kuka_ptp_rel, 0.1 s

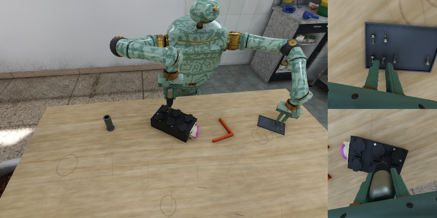R joints 130 46 -100 104 -110 114 29, 508 -223 246, 3 0 -100, -16 -99 0, 34. L joints 120 56 -134 79 127 -74 173, 556 447 29, 0 0 -100, -69 -72 0, 15. Torso joints 211. Base. Camera 1116 -328 797, -69 8 -72, 12 99 1

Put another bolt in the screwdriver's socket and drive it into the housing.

R: GRIP(24.4)
L: PTP_REL {A1 -0.01, A2 -0.15, A3 -0.01, A4 -0.18, A5 0.23, A6 -0.17, A7 0.17}
L: GRIP(9.5)
